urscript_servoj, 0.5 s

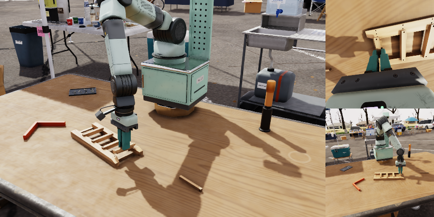R joints 9 59 28 103 -57 31 -107, 481 62 54, 5 -2 -100, -26 -96 0, 11. Camera 1232 675 616, -78 -47 -40, -52 86 0
servoj([0.1651, 1.0296, 0.4930, 1.7966, -0.9904, 0.5326, -1.8758])
rq_move(226)

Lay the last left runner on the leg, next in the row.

servoj([0.1648, 1.0387, 0.4893, 1.7872, -0.9929, 0.5318, -1.8784])
rq_move(233)
